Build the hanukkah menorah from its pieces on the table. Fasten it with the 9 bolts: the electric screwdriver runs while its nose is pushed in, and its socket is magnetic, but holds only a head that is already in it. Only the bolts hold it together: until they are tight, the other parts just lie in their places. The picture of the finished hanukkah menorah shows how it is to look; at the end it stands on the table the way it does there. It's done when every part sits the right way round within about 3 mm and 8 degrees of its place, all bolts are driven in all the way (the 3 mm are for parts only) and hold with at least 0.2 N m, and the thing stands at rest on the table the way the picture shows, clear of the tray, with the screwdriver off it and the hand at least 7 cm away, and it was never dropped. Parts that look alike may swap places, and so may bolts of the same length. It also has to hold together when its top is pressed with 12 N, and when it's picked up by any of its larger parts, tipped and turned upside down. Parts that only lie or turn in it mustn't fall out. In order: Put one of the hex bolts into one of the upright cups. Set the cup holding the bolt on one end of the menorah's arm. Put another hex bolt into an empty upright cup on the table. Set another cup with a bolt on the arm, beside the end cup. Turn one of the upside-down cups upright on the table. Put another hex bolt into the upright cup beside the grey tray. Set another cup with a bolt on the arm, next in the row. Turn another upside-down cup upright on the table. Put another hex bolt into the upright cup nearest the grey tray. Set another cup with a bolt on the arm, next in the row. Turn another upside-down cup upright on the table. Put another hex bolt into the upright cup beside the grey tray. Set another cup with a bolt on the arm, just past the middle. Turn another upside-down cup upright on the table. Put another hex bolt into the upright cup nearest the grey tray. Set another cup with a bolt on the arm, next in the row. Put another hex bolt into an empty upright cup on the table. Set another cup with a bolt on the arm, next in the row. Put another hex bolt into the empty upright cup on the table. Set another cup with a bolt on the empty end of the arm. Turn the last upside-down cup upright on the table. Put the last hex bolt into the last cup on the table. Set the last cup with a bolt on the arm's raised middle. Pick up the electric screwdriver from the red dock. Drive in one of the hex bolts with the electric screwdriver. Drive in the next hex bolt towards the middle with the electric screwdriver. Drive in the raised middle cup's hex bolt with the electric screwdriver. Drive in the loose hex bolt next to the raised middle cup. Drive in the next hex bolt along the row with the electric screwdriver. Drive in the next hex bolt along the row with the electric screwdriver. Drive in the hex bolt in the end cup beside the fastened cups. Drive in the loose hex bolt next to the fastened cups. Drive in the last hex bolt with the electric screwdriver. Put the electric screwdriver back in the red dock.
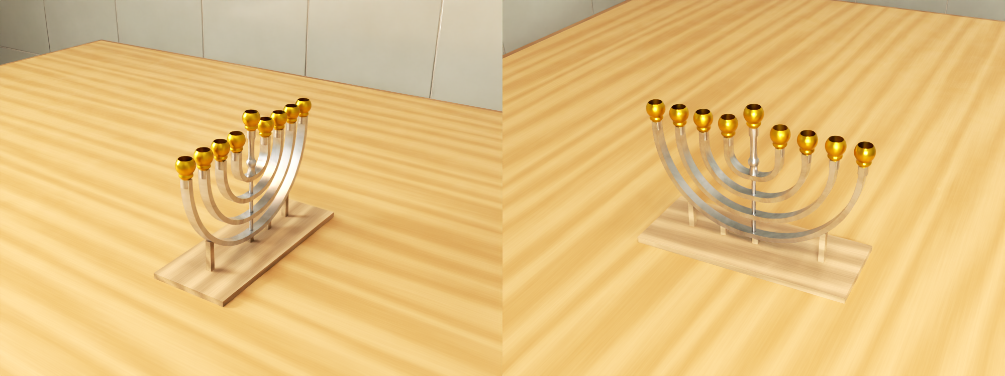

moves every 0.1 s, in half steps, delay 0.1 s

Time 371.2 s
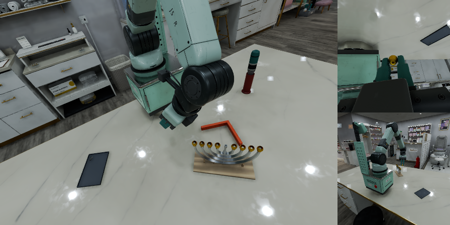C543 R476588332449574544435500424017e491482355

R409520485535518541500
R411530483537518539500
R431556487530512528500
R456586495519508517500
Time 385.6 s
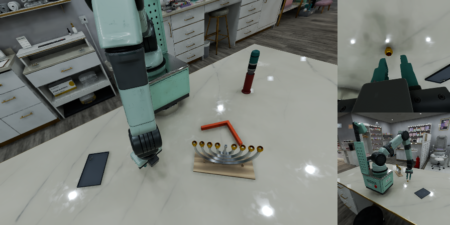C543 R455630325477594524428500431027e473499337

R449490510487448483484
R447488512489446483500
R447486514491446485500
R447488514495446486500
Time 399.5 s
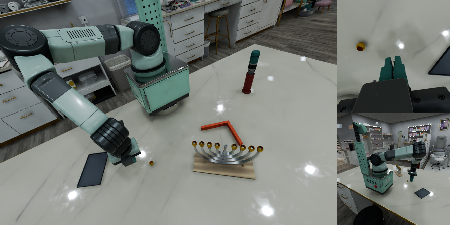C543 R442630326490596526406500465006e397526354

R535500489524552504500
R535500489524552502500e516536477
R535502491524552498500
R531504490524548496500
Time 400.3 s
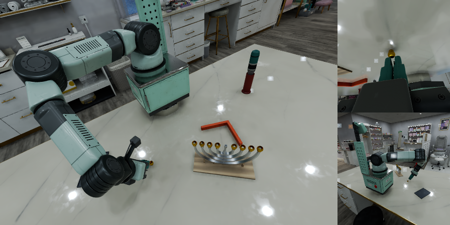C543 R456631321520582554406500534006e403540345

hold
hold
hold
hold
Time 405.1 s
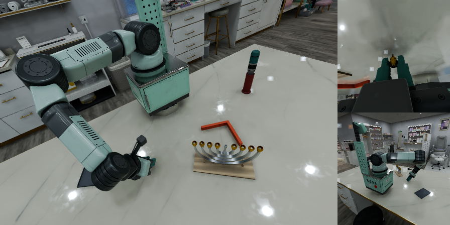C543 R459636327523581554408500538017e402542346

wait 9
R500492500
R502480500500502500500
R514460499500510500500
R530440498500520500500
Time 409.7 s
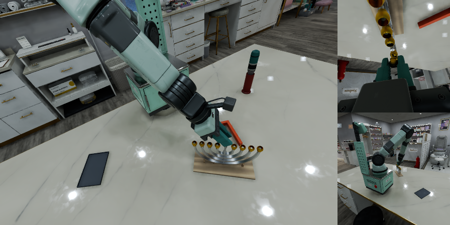C543 R529603319558580487521500598017e448491343

R498510500
R496506502
R498504502
R504502502
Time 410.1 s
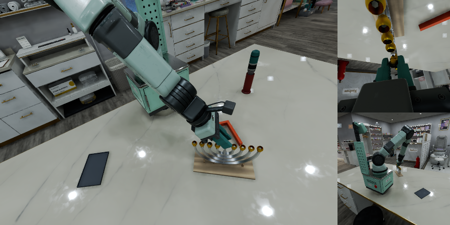C543 R529605319558580487521500598017e448492342

hold
R504500498
R500500496
R498500496
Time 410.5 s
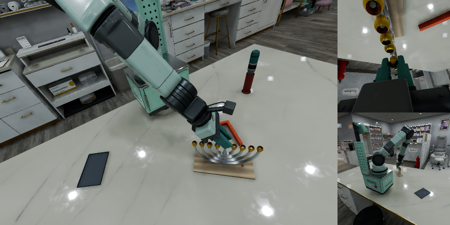C543 R530606319558580487521500598017e449493341

R496500500
R496502502
R500502504
hold
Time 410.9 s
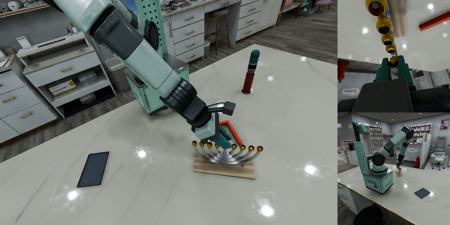C543 R529606319558580487521500598017e448493341

hold
R500502498
hold
R500502498500500500514
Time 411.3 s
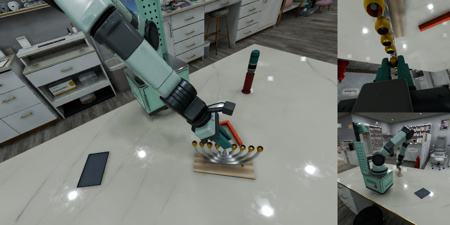C543 R529606319558580487521500598017e449493341

R500500500
hold
hold
hold
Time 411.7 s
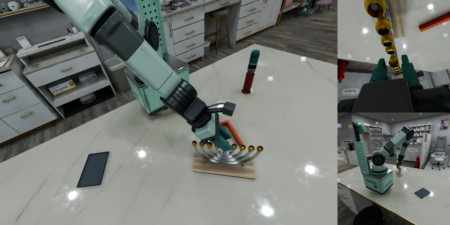C543 R529606319558580487521500598031e449493341

hold
hold
hold
hold
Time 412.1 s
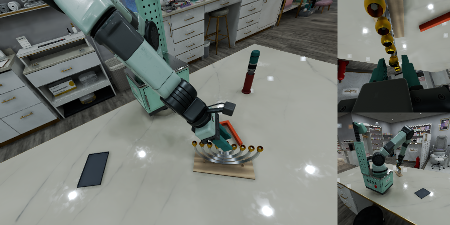C543 R529606319558580487521500598031e449493341

Re482512495
hold
hold
hold
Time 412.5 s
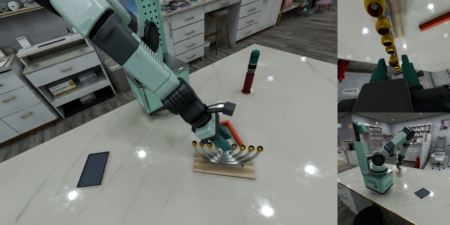C543 R529606319558580487521500598031e447494341

hold
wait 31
R496490500
R492478501
R495454510500498502500
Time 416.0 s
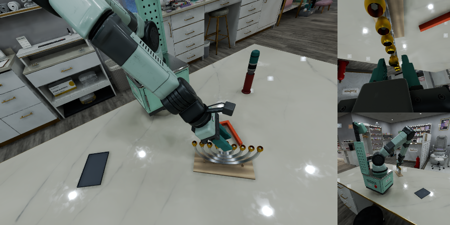C543 R529606319558580487521500598031e446494341

R501432520500494504500
R519438546501484508500
R541458573503474512539
R554476588503468514500
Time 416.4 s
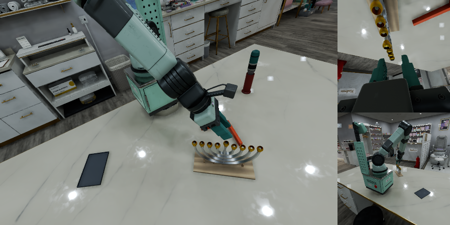C543 R530594324556582490516501599031e449482350

R555482592501466514500
R553486592499466516500
R551488590499468516500
R555486594499466516500
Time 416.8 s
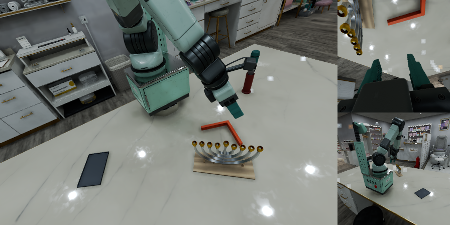C543 R541590343548588503492500600059e466474359

R553486594497466516500
R553486596495466516500
R551484598495466514500
R551484596495466514500
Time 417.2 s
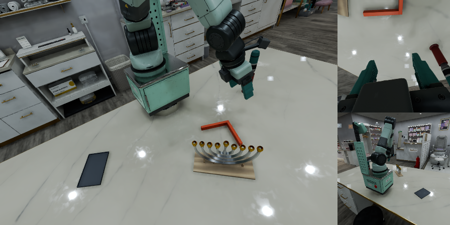C543 R552587363535593511468501595070e483468371

R549486592493466516500e554496550
R549486590493466514500
R552486588491466513500
R554488588491466513500
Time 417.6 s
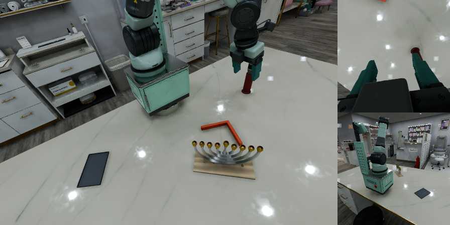C543 R562584383522597514446500584070e495467382

R554488588491466511500
R552488586489468511500
R552486586489468509500
R550484584489468509500
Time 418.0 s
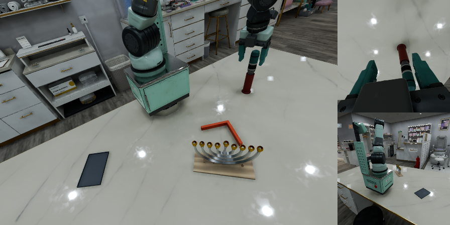C543 R574581402510599510426500568070e507469391

R550484582487468509500
R545488576489472507500e548526534
R535498563492478503500
R525506540494486502500
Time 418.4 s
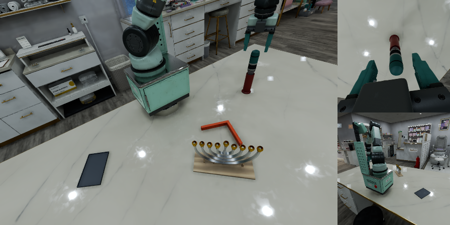C543 R584578419502600503413500550070e517474400

R516512523496492502500
R507510509498496500500
R502504504500498500500
hold
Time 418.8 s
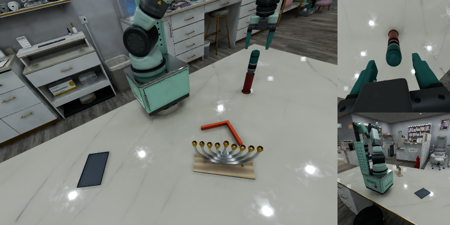C543 R588580425500600500410500543070e522477403

hold
hold
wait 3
R502508502
R506520506
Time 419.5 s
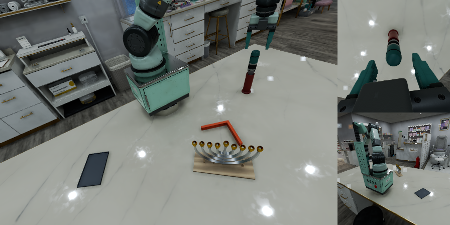C543 R588580425500600500410500543070e522477403

R506532506
R504540504
R502546502
R500546502
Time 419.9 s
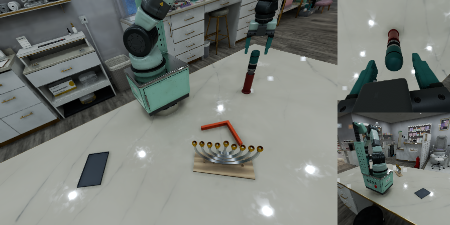C543 R589587426500600500410500543070e526480404

R500546500
R500544500
R500544500
R500544500
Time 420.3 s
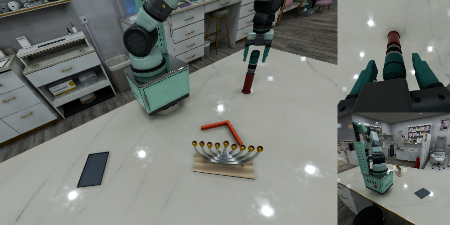C543 R589597426500600500410500543070e530484404

R498538500
R500524500500500500460
R500512500500500500460
R502504500500500500460
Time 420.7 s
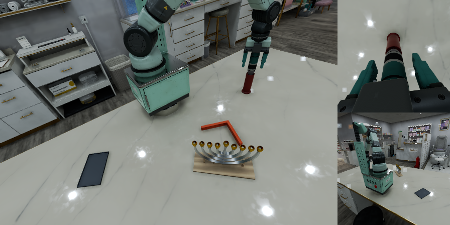C543 R589604426500600500410500543068e533488405

R500500500500500500460
R500500500500500500474
hold
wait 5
Re494486560
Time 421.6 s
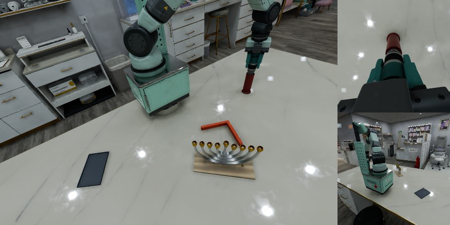C543 R589604426500600500410500543037e534488405

hold
hold
R500500500
hold
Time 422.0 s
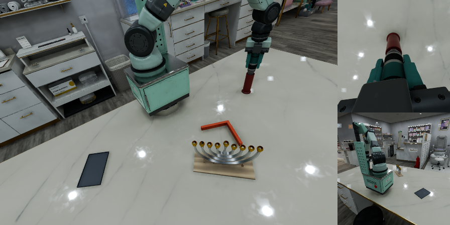C543 R589604426500600500410500543037e533487412

hold
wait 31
R500488500
R500474500
R500446500
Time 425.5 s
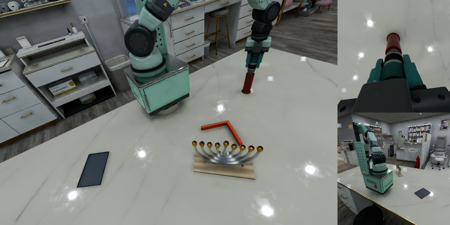C543 R588603426500600500410500543037e533486412

R500420498
R502404498
R500406498
R498406496
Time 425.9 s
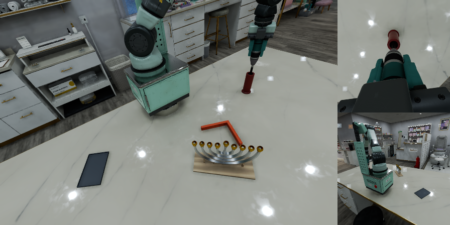C543 R588586426500600500410500543037e526479412

R495408488
R483434457500496500500
R470468422500494500500
R462484397500494500500
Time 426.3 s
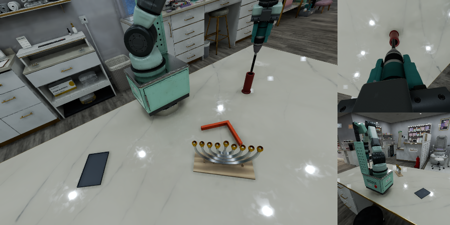C543 R585570417500600500409500541037e515470408

R460488395500494500500
R460490393500494500500
R459490399500494500500
R459490399500494500500
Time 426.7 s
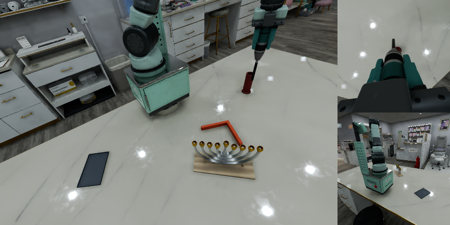C543 R577569397500600500407500537037e509467402

R458488397498494500500
R458490395498494502500
R460490395500494502500
R460494393500494500500e477502456
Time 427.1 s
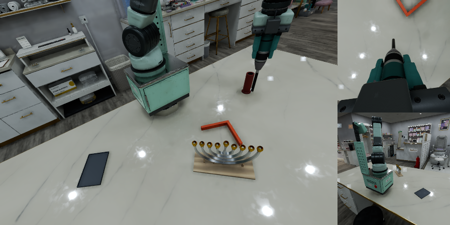C543 R569567376500600500406500533037e502465396

R458494393500494500500
R460494393500494500500
R462494395500494500500
R460494393500494500500
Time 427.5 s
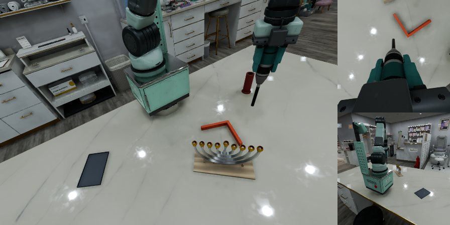C543 R560566353500600500404500529037e498466387

R460492393498494500500
R460492391498494500500
R462492393500494500500
R465496405500496500500
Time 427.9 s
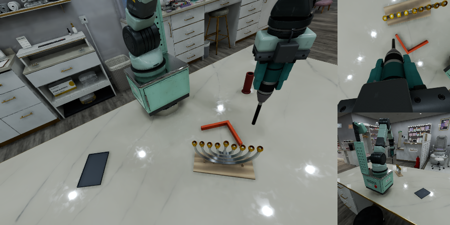C543 R551565330500600500403500524037e496469378

R471502426500496500500
R482508450
R490512473
R499508490
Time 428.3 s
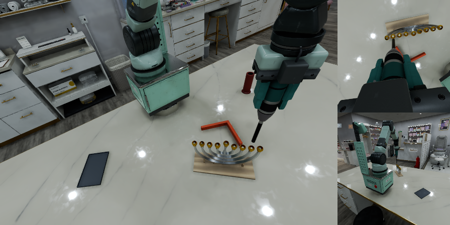C543 R546566316500600501402500522037e495473369

hold
R500498500
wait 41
R494498502
R488502505498498500500
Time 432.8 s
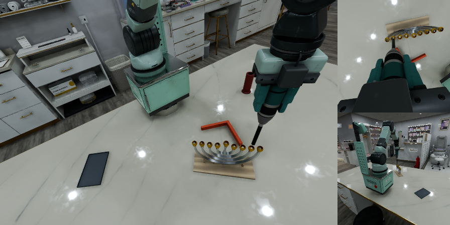C543 R546567315500600501402500522037e495473369

R479506508
R473508510
R477508508
R488510505
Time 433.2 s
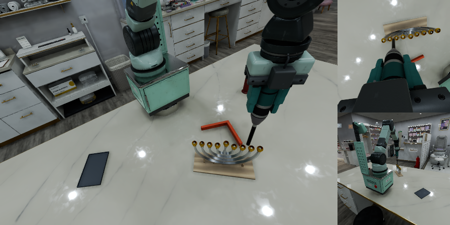C543 R542569317500600500402500521037e493472370

R496508502
hold
hold
hold
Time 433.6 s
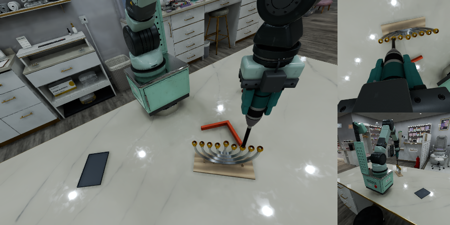C543 R540570318500600500402500521037e492471370

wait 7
R498500500
R498502500
R498502500
R500502500
R500504500
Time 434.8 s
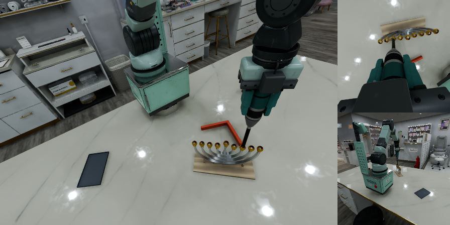C543 R540571317500600500402500521037e492471370

hold
R500500500
hold
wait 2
Re511500509
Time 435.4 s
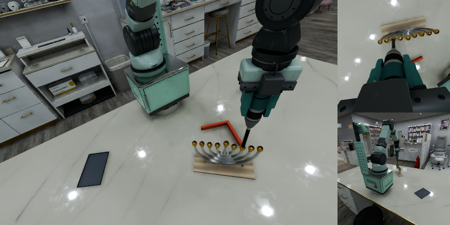C543 R540572317500600500402500521037e493472370

hold
hold
R500498502
hold
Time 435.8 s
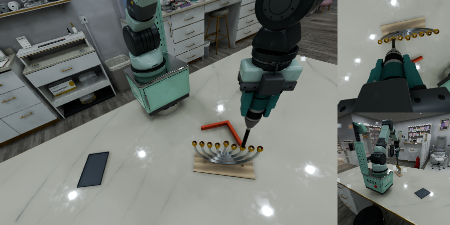C543 R540572317500600500402500521037e494472371

R502498504
R502498504
hold
R500498500
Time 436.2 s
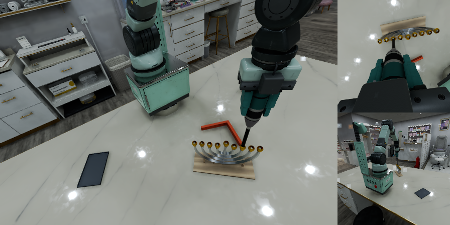C543 R540572318500600500402500521037e494471371

R498498496
R498498494
R498500496
R500502500
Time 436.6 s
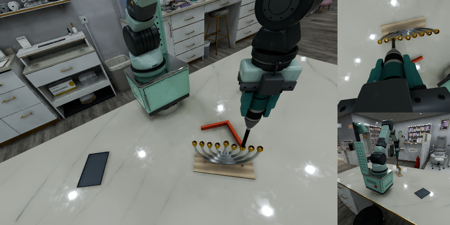C543 R540572317500600500402500521037e494472371

R500504500
R500502500
hold
hold
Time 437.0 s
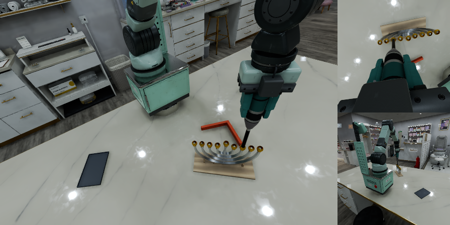C543 R540573317500600500402500521037e494472371

R500498502
hold
R500498502
R500500500
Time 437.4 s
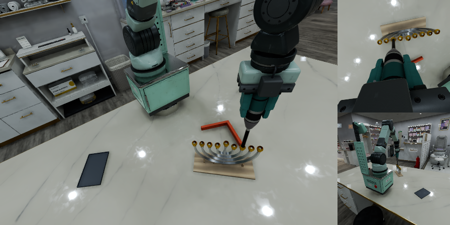C543 R540573318500600499402500521037e494472371

hold
R500502500
hold
R500504502
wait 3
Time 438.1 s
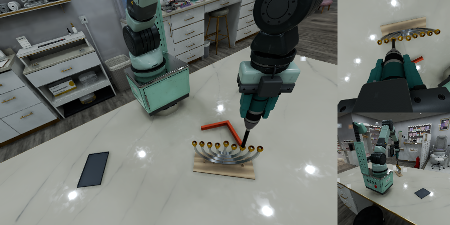C543 R540573318500600499402500521037e494472371

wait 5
Re523502514
hold
hold
hold
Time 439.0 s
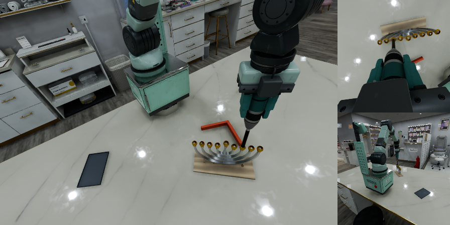C543 R540573318500600499402500521037e497472373

R498506500
R498508500502500500500
hold
R498506500
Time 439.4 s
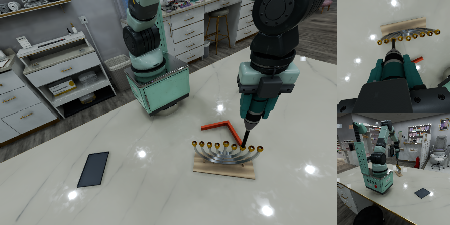C543 R540574318500600500402500521037e497472373

R498508500
hold
hold
R498508502
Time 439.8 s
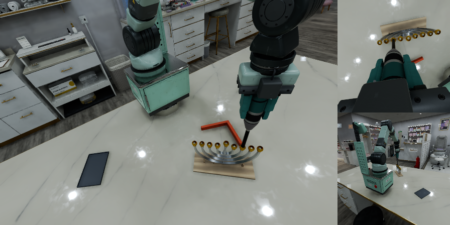C543 R540574318500600500402500521037e497472372

hold
hold
hold
hold
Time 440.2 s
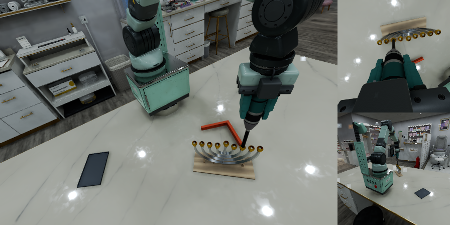C543 R540574318500600499402501521037e497472372

hold
hold
hold
hold
